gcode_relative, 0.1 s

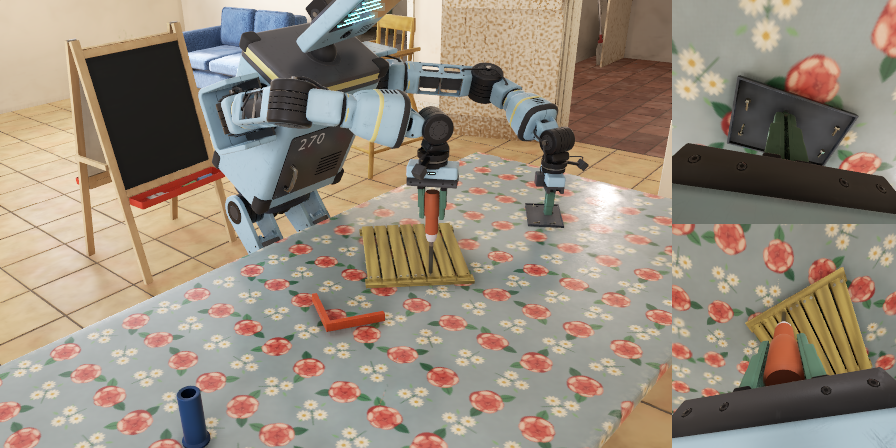R 571 -105 180, -1 1 -100, -86 -51 0, 34. L 590 412 15, -2 -1 -100, 64 -77 0, 2. Base. Camera 1414 -1212 810, -66 62 -43, 70 71 -4

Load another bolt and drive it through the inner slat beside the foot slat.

T1 G91 G1 X0.0 Y0.0 Z0.0 A0.0 B0.0 C0.0 S0.0
T2 G91 G1 X0.0 Y0.0 Z0.0 A0.0 B0.0 C0.0 S7.1
